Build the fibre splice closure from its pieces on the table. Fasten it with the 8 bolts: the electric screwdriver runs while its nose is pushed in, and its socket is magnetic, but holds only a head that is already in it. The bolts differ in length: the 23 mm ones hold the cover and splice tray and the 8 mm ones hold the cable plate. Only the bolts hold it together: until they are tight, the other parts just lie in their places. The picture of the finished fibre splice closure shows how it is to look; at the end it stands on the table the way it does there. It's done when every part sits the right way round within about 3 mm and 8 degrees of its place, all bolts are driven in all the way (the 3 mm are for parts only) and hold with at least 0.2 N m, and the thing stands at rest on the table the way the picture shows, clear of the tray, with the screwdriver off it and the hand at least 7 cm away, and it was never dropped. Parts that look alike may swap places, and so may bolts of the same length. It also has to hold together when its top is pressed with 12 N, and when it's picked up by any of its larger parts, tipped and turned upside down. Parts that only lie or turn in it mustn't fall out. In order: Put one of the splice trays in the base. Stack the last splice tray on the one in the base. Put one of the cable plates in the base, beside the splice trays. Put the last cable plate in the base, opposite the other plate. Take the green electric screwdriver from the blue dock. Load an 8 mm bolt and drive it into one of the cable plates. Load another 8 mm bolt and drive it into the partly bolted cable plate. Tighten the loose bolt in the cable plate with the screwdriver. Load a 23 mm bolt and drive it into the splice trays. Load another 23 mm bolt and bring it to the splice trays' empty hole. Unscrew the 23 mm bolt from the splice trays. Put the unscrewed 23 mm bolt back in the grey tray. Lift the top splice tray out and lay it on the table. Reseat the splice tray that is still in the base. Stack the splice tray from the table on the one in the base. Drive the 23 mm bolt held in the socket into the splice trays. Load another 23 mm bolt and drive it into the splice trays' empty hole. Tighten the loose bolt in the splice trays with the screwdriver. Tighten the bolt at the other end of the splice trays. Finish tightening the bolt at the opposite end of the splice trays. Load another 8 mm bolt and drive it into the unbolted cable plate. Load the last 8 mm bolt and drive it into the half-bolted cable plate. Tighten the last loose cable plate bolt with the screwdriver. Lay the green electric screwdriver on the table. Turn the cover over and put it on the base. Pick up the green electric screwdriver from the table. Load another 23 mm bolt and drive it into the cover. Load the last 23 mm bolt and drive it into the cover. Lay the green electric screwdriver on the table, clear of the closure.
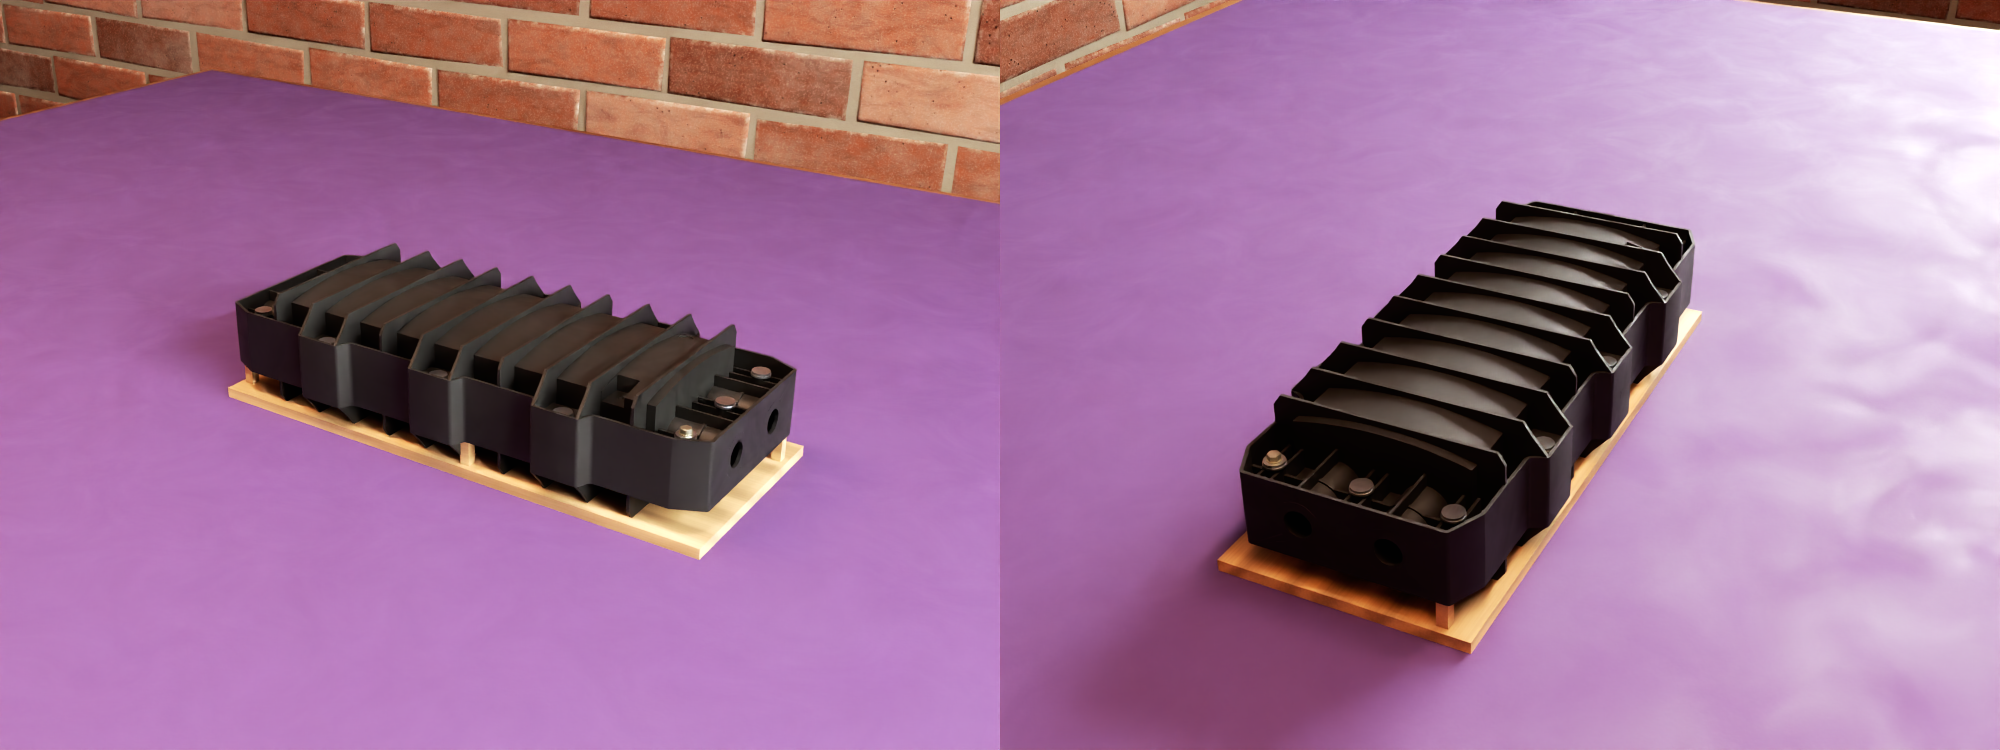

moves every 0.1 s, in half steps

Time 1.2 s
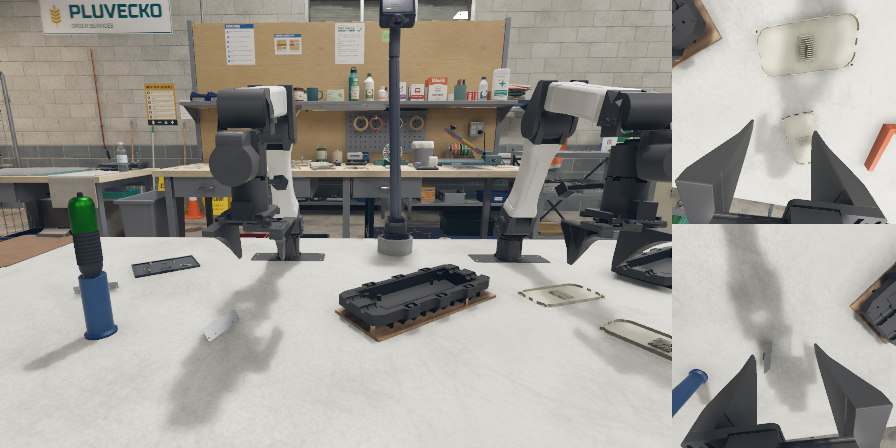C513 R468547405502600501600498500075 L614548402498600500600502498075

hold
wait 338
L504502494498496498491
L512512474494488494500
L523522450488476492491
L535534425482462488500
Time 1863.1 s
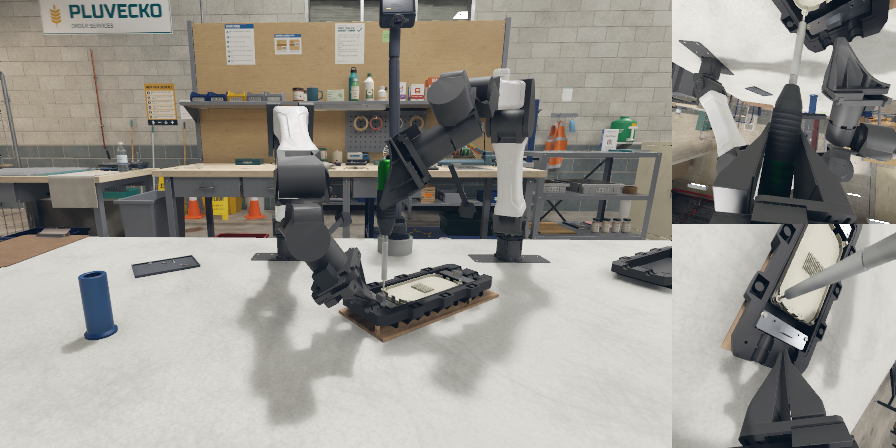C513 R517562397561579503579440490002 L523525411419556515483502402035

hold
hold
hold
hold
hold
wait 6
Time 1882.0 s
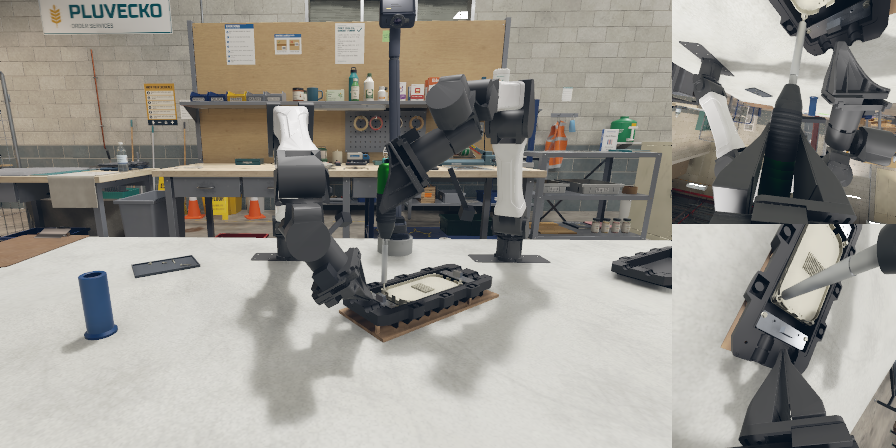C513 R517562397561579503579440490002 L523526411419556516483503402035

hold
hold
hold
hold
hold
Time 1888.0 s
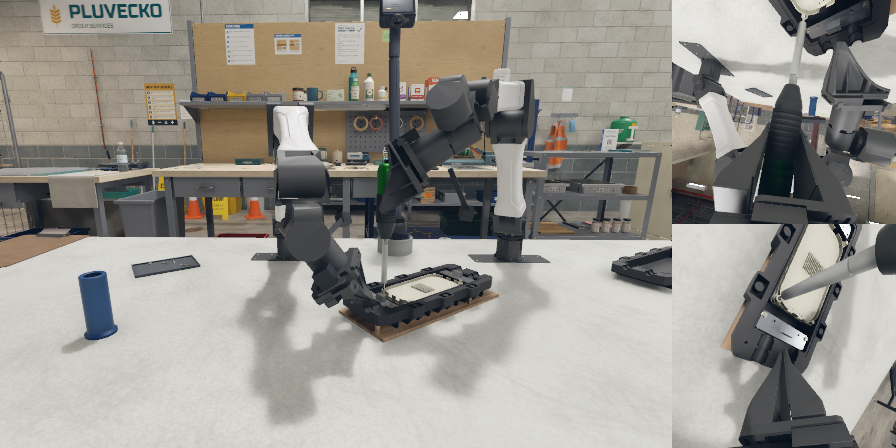C513 R517562397561579503579440490002 L523526411419556516483503402035

hold
hold
hold
hold
hold
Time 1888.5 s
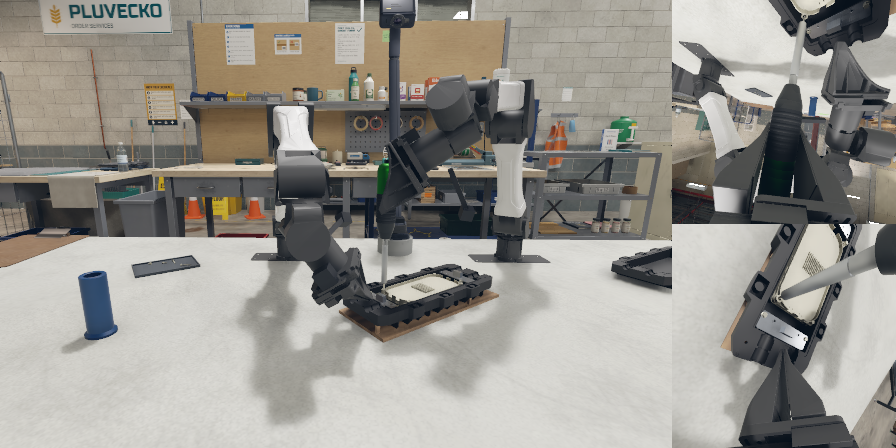C513 R517562397561579503579440490002 L523526411419556516483503402035

L484476494496504512500
L484462502496508516500
L484446508494510520500
L486446506492508520500
L488448502490506518500
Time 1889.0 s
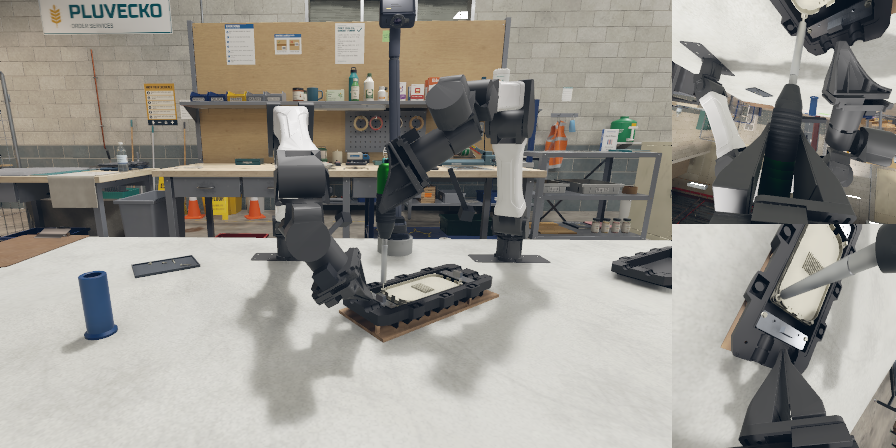C513 R517562397561579503579440490002 L523526411419556516482503402035

L488450498490504516500
hold
hold
hold
hold
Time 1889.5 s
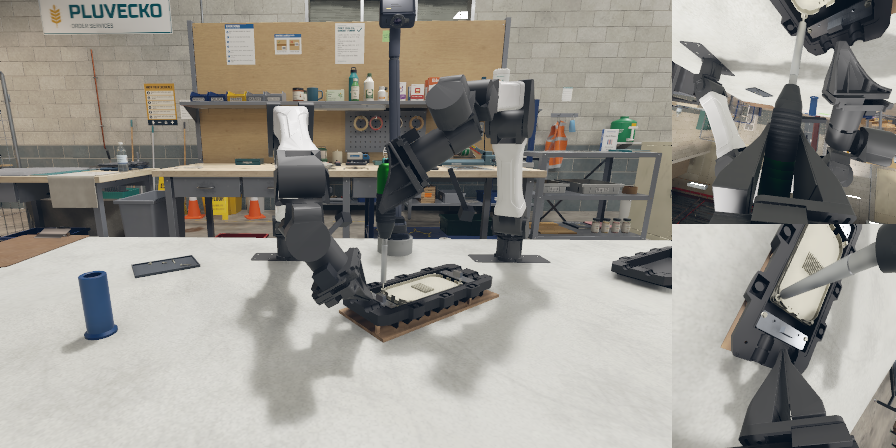C513 R517562397561579503579440490002 L523526411419556516482503402035

hold
hold
hold
hold
hold
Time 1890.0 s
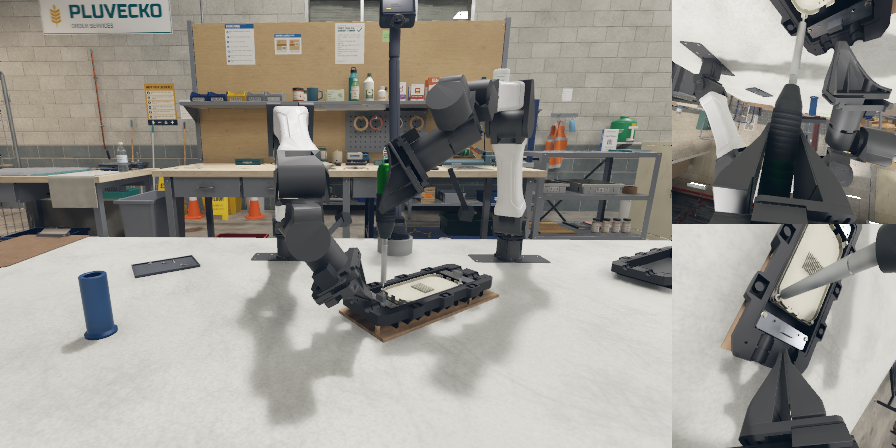C513 R517562397561579503579440490002 L523526411419556516482503402035

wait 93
L488458498492504516500
L486474496494504512500
L484486494498504510500
L484492492
L484496492500504510500
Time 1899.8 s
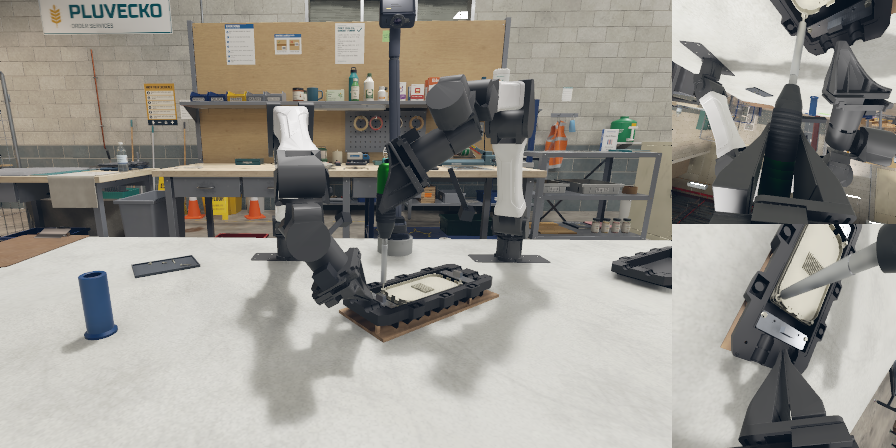C513 R517562397561579503579440490002 L523526411419556516482503402035

L484500492500504508500
L484502492500504508500
L486498494500504508500
L486492494
hold
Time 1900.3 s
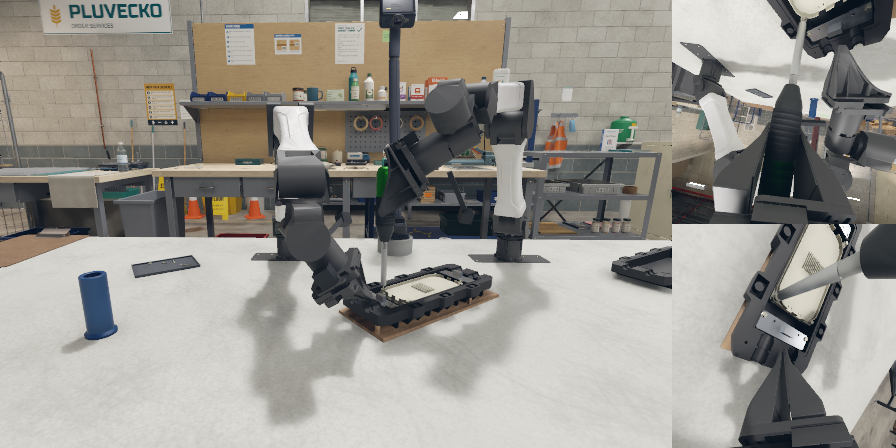C513 R517562397561579503579440490002 L522528411419556517482504402035

hold
hold
hold
hold
hold
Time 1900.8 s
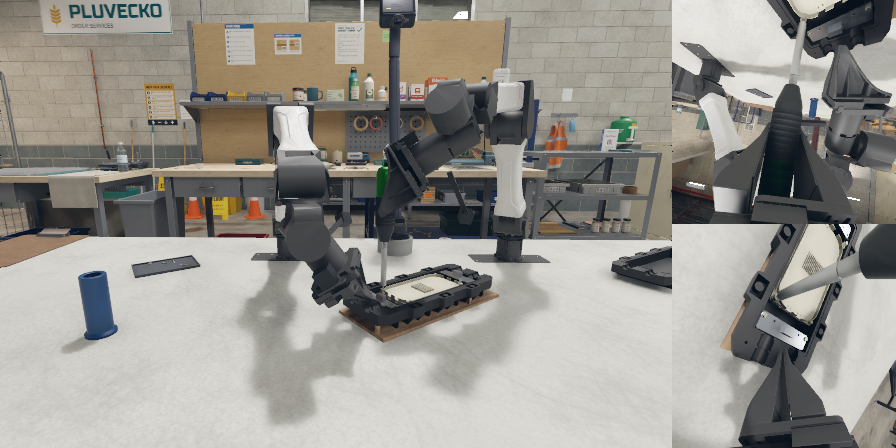C513 R517562397561579503579440490002 L522528411419556517482504402035

hold
hold
hold
hold
hold
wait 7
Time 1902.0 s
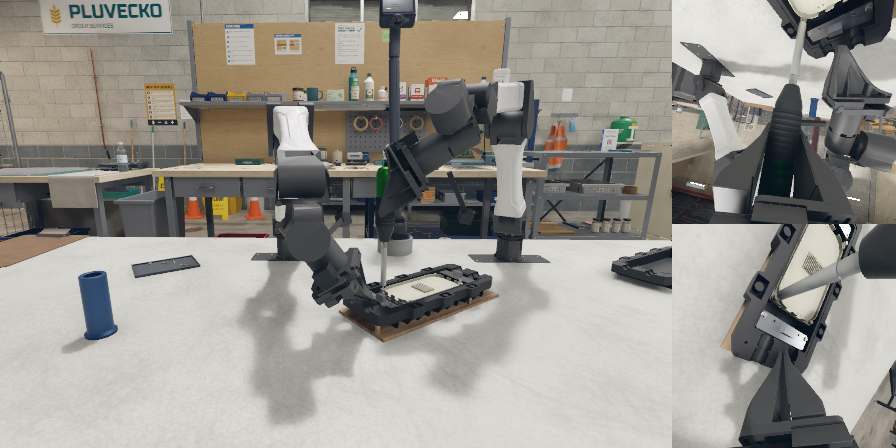C513 R517562397561579503579440490002 L522528411419556517482504402035

hold
hold
hold
hold
hold
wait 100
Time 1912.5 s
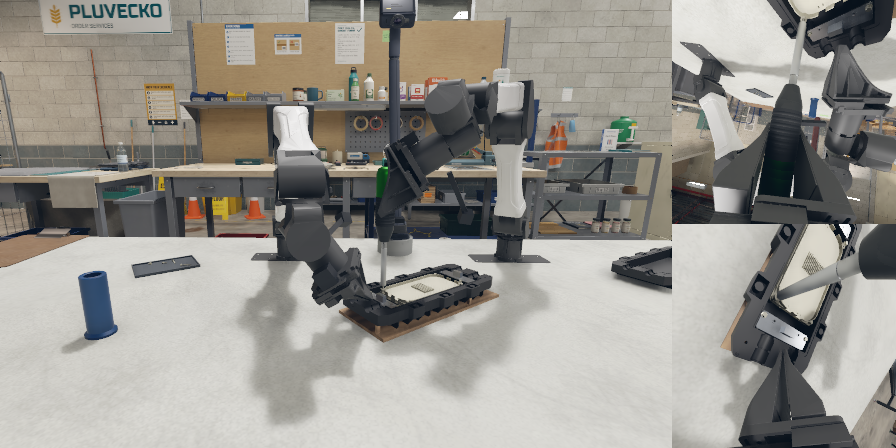C513 R517562397561579503579440490002 L522528411419556517482505402035

hold
hold
hold
hold
hold
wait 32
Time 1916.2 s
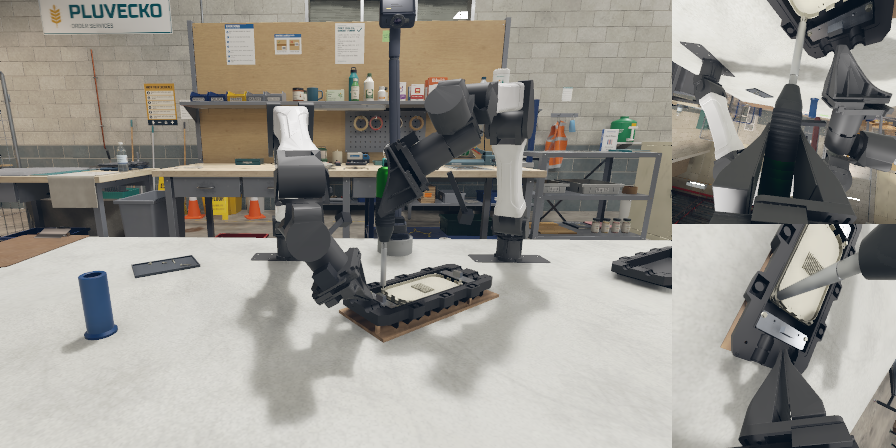C513 R517562397561579503579440490002 L522528411419556517482505402035

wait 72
L488494496
L494508496502502502500
L502528496504500496500
L506542498508498490500
L512556498510498486500
L514568500512496482500
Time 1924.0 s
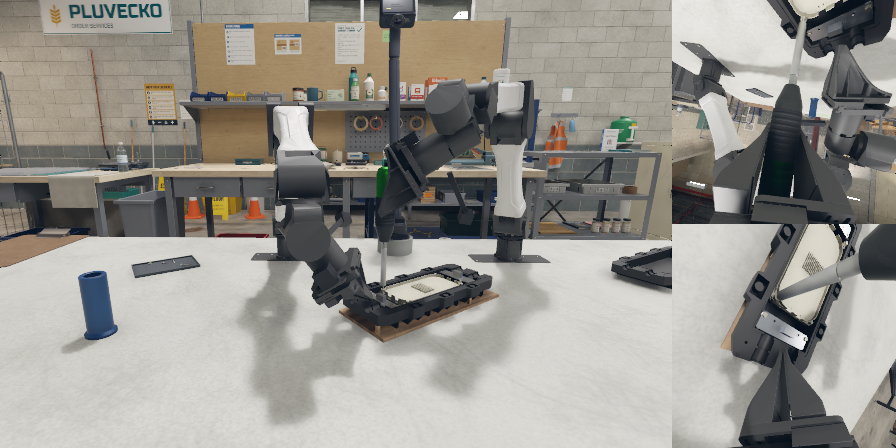C513 R517562397561579503579440490002 L522528411419556517482505402035

L518576500514496478500
L518580500
L520580500514496478500
hold
L518578502514496478500
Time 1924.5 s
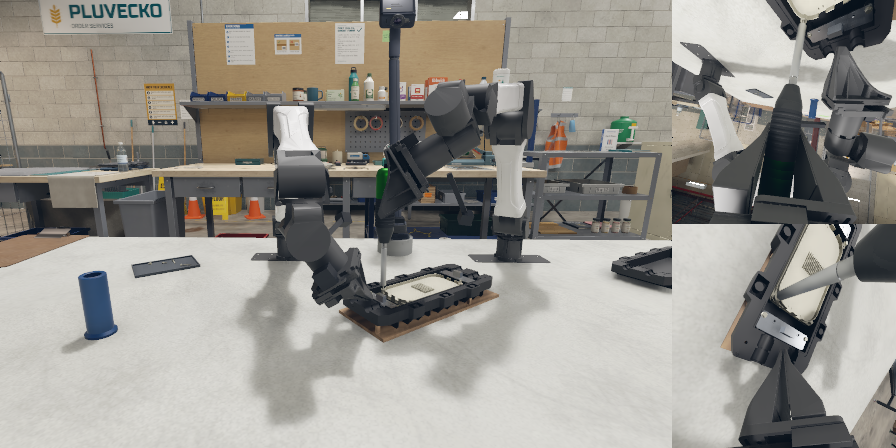C513 R517562397561579503579440490002 L522529411420557517482505402035

hold
hold
hold
hold
L518578502
